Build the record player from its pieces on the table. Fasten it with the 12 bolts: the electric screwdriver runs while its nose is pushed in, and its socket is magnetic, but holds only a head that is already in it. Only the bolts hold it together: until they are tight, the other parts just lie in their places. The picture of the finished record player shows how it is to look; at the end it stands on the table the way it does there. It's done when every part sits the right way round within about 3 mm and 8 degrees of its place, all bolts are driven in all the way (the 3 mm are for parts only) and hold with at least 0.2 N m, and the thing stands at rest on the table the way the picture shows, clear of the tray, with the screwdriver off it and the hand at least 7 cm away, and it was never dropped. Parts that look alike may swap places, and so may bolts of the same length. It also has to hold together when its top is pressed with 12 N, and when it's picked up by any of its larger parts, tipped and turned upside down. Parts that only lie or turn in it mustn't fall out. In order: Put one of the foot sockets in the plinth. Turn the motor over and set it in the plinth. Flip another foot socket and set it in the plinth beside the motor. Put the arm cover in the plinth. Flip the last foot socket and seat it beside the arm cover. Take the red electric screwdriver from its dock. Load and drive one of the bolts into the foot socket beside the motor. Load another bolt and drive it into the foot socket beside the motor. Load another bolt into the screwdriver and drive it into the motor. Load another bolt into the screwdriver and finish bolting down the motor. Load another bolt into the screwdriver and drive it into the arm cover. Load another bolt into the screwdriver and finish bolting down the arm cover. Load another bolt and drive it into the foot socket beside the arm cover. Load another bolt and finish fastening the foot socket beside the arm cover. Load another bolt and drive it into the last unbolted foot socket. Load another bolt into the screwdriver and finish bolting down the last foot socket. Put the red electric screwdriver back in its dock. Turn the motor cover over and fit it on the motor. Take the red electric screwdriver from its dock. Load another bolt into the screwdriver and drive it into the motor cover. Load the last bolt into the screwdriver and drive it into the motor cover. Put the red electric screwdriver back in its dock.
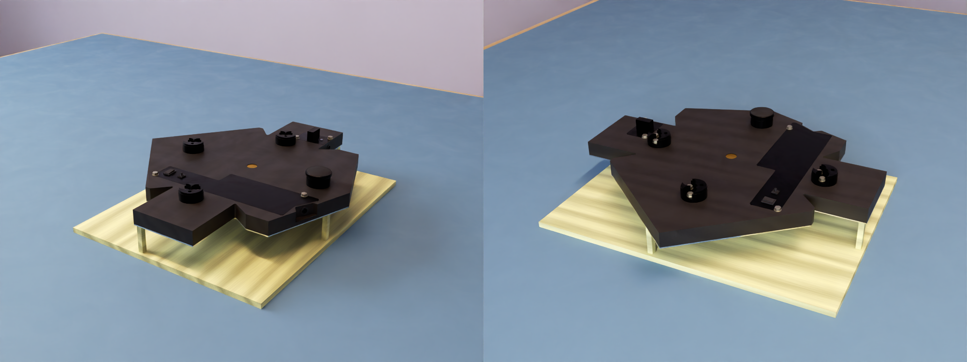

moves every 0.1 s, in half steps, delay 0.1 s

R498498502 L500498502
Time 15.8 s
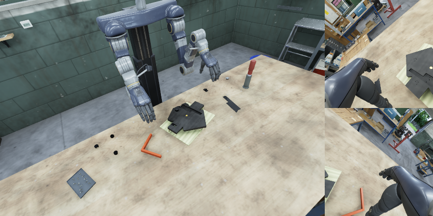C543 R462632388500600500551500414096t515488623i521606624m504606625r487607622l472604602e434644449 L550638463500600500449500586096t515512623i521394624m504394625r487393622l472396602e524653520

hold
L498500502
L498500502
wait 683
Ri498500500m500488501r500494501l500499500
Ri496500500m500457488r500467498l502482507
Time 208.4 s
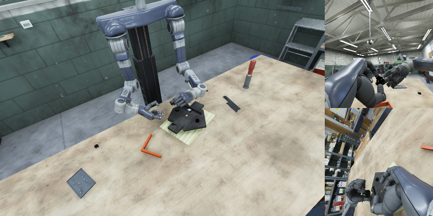C543 R474655417586511550540548422020t517522606i517571608m506543574r490540566l478539559e420660487 L493658427415542469514575565011t517471607i518436608m506455565r490458558l479459552e517658531

R486448498465506539500 L561526542526484460500
R492442503462506542500 L561530544531482453500
R497442505460506542500e493496469 L561534542533482451500
R496448503460508542500 L560538540531482451500
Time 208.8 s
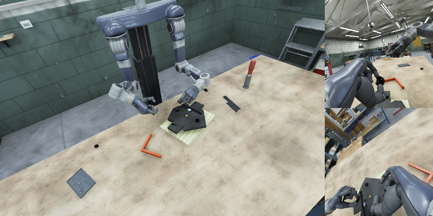C543 R471645416579548538523534409020t517522606i517571608m506543574r490540566l478539559e419659482 L507666436437572472525553581011t517471607i518436608m506455565r490458558l479459552e516659538

R492460501460508542500 L560540540531484451500
R490472501460506544500 L560540540533484451500
R486482502460506544500 L560540540531482451500
R482490501460506544500 L558542536528484455500
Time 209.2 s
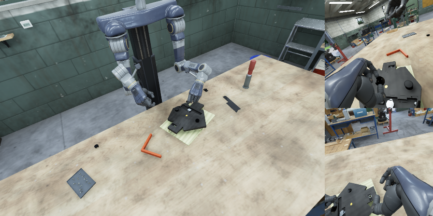C543 R468638415559580514510509401020t517522606i517571608m506543574r490540566l478539559e419658477 L522676445471595486527522594011t517471607i518436608m506455565r490458558l479459552e514659541

R482496501460506544500 L549544529525486462500
R484498500462506542500 L536544523518490471500
R484498500465506537500 L520540515512494482500
R486498500472504530500 L509532509507498491500
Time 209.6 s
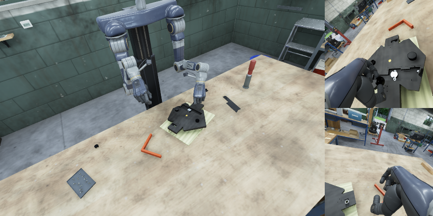C543 R463638413530594485507483402020t517522606i517571608m506543574r490540566l478539559e419659482 L533685451496600501520500598011t517471607i518436608m506455565r490458558l479459552e513660542

R492500499481504521500 L503520504
R496500501488502512500 L498512502
R496500501
hold
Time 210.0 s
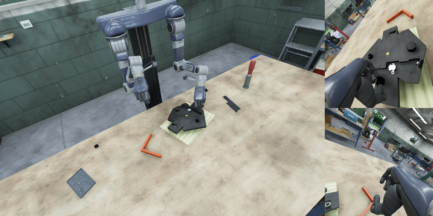C543 R461638413516595472508471405020t517522606i517571608m506543574r490540566l478539559e418660486 L534690452499600503520498598011t517471607i518436608m506455565r490458558l479459552e513660543

hold
hold
L500500502
hold
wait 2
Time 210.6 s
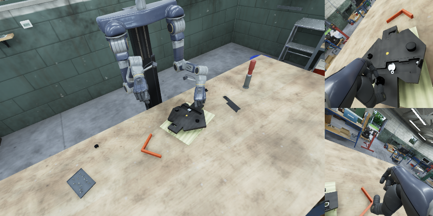C543 R461638412517595472508471405020t517522606i517571608m506543574r490540566l478539559e418660486 L534690452499600503520498598011t517471607i518436608m506455565r490458558l479459552e513660543

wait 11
Li501504499
hold
hold
hold
hold
hold
L500504500
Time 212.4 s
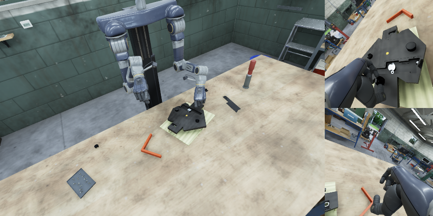C543 R461638412517595472508471405020t517522606i517571608m506543574r490540566l478539559e418660486 L534690452499600503520498598010t517471607i518436608m506455565r490458558l479459552e513660543

L500510500
L500512500500498500500
L498512500
L498508500
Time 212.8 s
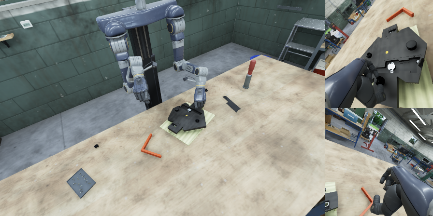C543 R461638412517595472508471405020t517522606i517571608m506543574r490540566l478539559e418660486 L534692452499600503519498598010t517471607i518436608m506455565r490458558l479459552e513660544

hold
hold
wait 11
L500502500
hold
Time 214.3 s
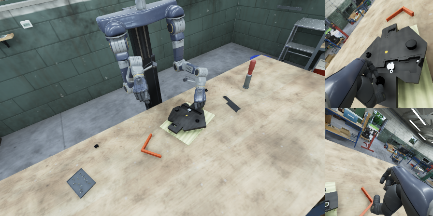C543 R461638412517595472508471405020t517522606i517571608m506543574r490540566l478539559e418660486 L534693452499600503519498598010t517471607i518436608m506455565r490458558l479459552e513660544

L498502502
L498502502
hold
hold
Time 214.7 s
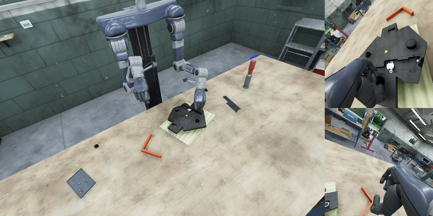C543 R461638412517595472508471405020t517522606i517571608m506543574r490540566l478539559e418660486 L533694452499600503519498598010t517471607i518436608m506455565r490458558l479459552e512660544

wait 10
Li500504498
Lt500499499i500502499
Lt500501500i500499500
Lt500502500i500498500
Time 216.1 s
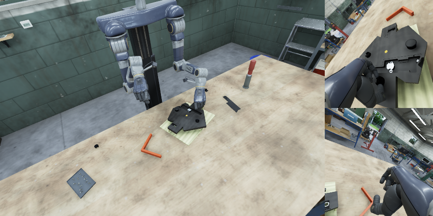C543 R461638412517595472508471405020t517522606i517571608m506543574r490540566l478539559e418660486 L533694452499600503519498598012t517472607i518435608m506455565r490458558l479459552e512660544

Lt500504501i500497500
Lt500505501i500496500
Lt499504500i499495500m500501503r500500502l500501502
Lm500501506r500501504l500500503
Lm500500506l500501503
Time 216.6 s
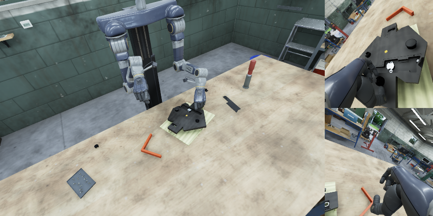C543 R461638412517595472508471405020t517522606i517571608m506543574r490540566l478539559e418660486 L534694452499600503519498598019t517477607i517430608m506456567r490458559l479459554e512660544

Lm500500506l500500503
Lm500500504r500500502l500501502
hold
Lr500500502l500500502
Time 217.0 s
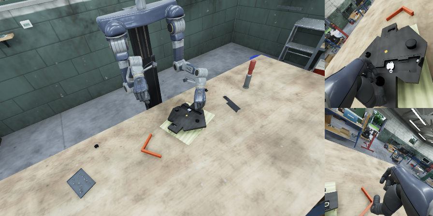C543 R461638412517595472508471405020t517522606i517571608m506543574r490540566l478539559e418660486 L534694452499600503519498598019t516477607i517429608m506456573r490459563l478460558e512660544

Lm500500501r500500502l500500502
hold
Lr500501502l500501502
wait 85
L500494500
L500486500
L500472502
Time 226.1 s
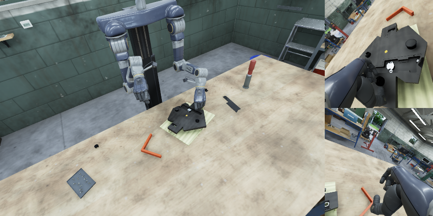C543 R461638412517595472508471405020t517522606i517571608m506543574r490540566l478539559e418660486 L534693451499600503519498598019t516477607i517429608m506456574r490460566l478461560e513660543

L501458504
L500438502498498500500
L498422502498498498500
L501410506495496497500
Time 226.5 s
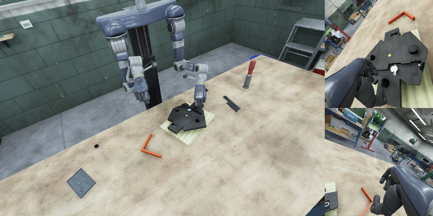C543 R461638412517595472508471405020t517522606i517571608m506543574r490540566l478539559e418660486 L534682451499600502518499598019t516477607i517429608m506456574r490460566l478461560e515659540

L507404509493494497500
L514400512492492497500
L516398512489490496500
L518402513487488496500
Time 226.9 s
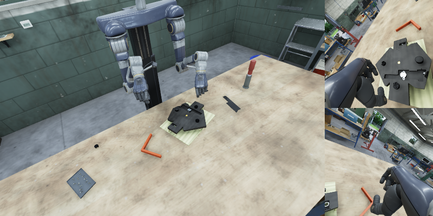C543 R461638412517595472508471405020t517522606i517571608m506543574r490540566l478539559e418660486 L536660453502600496513504599019t516477607i517429608m506456574r490460566l478461560e519658535

L520408515487488496500
L528424524487488494500
L536442535487488494500
L551464547485486494500
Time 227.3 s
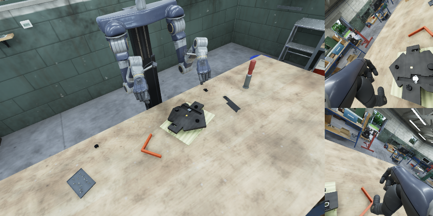C543 R461638412517595472508471405020t517522606i517571608m506543574r490540566l478539559e418660486 L542642457507599486504514599019t516477607i517429608m506456574r490460566l478461560e523657530

L565482555485486492500
L562494553485488494500
L555500546487488494500
L539502533491490495500
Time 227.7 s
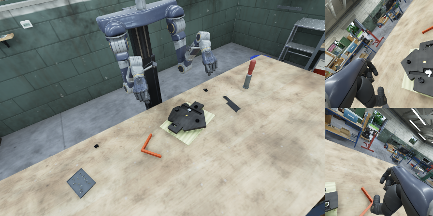C543 R461638413517595472508471405020t517522606i517571608m506543574r490540566l478539559e418660486 L555638468513596475495526596019t516477607i517429608m506456574r490460566l478461560e519659537

L523500521495494497500
L512498510498498498500
hold
L498500502
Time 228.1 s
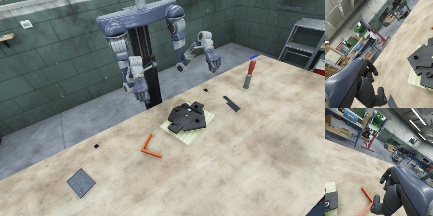C543 R461638412517595472508471405020t517522606i517571608m506543574r490540566l478539559e418660486 L560638471516595472492529595019t516477607i517429608m506456574r490460566l478461560e518659538

hold
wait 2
B499497500
B495487500
B488474501
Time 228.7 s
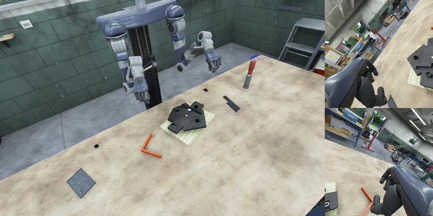C543 R461638412516595472508471405020t517522606i517571608m506543574r490540566l478539559e416660486 L560639471516595472492529595019t516477607i517429608m506456574r490460566l478461560e516659538

B484464502
B483462501
B486468501
R506500501500500502500 B492482501
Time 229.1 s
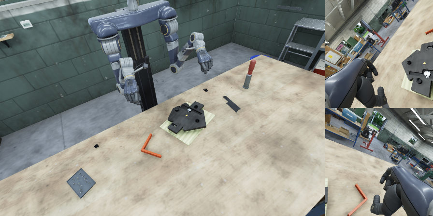C543 R443638410517595472508471405020t517522606i517571608m506543574r490540566l478539559e400660484 L541638469517595472492529595019t516477607i517429608m506456574r490460566l478461560e499659537

hold
hold
hold
hold
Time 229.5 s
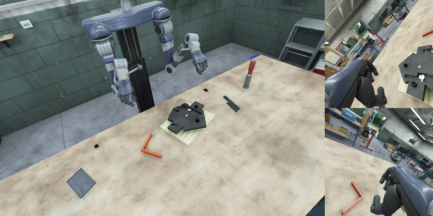C543 R443638410516595473509471405020t517522606i517571608m506543574r490540566l478539559e399660483 L542639469516595473491529595019t516477607i517429608m506456574r490460566l478461560e498659536

hold
hold
hold
hold
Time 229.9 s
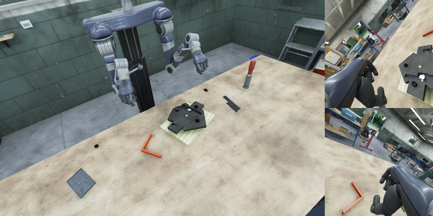C543 R441638410516595473509471405020t517522606i517571608m506543574r490540566l478539559e399660483 L540638469517595472492529595019t516477607i517429608m506456574r490460566l478461560e498659536

hold
hold
hold
hold
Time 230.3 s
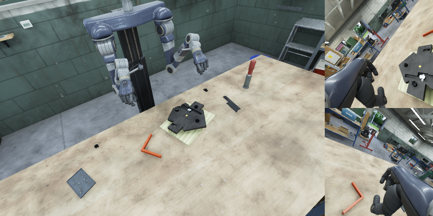C543 R442638410516595473509471405020t517522606i517571608m506543574r490540566l478539559e399660483 L540638469516595473492529595019t516477607i517429608m506456574r490460566l478461560e498659536

hold
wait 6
Lt501498500i500502500
L501506508500498500500t501495500i500505500
L506516513502496502500
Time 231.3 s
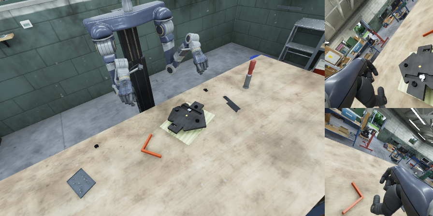C543 R442638410516595473509471405020t517522606i517571608m506543574r490540566l478539559e399660483 L540639469516595473491529595018t517476607i517430608m506456574r490460566l478461560e497659537

L512530527505494503500i501505500
L520544538507490507500i500504500
L523560547507486509500t500498500
L524572553509484509500
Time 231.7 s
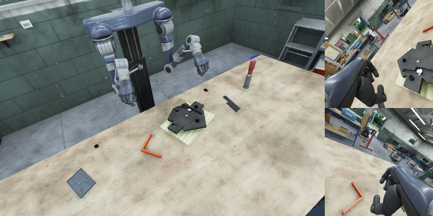C543 R442638410516595473509471405020t517522606i517571608m506543574r490540566l478539559e399660483 L544647476514596477484525596011t517472607i518436608m506456574r490460566l478461560e491660542

L527576557511484508500t500501499i500502499
L531576556511482508500t500498498i501504498m500500498r500499498l501500498
L533574558509482509500m500500497r500500497l501500497
L531574562512482510500t500497499m500500497
